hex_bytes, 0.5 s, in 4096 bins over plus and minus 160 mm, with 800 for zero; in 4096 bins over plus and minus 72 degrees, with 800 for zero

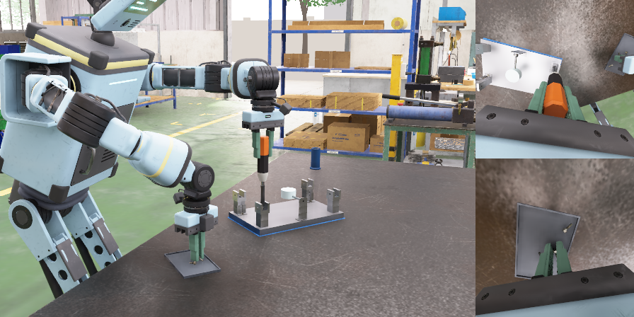R -103 543 1265, 0 100 0, 63 0 77, 8. L 71 321 1467, 0 100 -1, -86 0 -51, 30. Base. Camera 558, 0 22 97, 100 0 0

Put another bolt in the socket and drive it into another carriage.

8727F7800800800800FEE8087FA82E800800800FFF800800800
